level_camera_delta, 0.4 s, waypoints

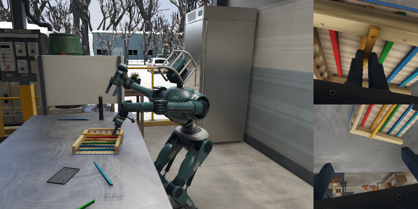R -339 300 1661, -41 86 -31, 60 0 -80, 110. L -289 555 1509, -42 91 2, -2 1 -100, 10. Base. Camera 1387, 0 22 97, 100 -1 0

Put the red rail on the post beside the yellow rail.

R502506508498503496500 L500494500500500500514 B500500500
